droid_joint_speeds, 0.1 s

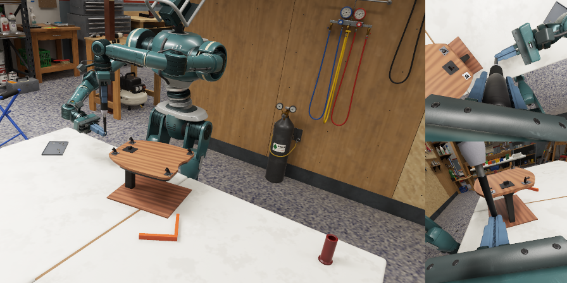R joints 39 37 -57 77 -48 61 -95, 463 -60 189, -8 97 -24, 100 8 0, 2. L joints 95 4 -87 78 -86 95 38, 461 -50 349, 1 1 -100, -60 -80 -1, 35. Torso joints 487. Base. Camera 1405 1003 808, -80 -44 -41, -52 85 10

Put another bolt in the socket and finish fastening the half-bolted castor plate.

[-0.04, -0.03, 0.04, -0.05, 0.03, 0.03, -0.11, 0.85, 0.00, 0.00, 0.00, 0.00, 0.00, 0.00, 0.00, 0.81, 0.000, 0.000, 0.000, 0.00]
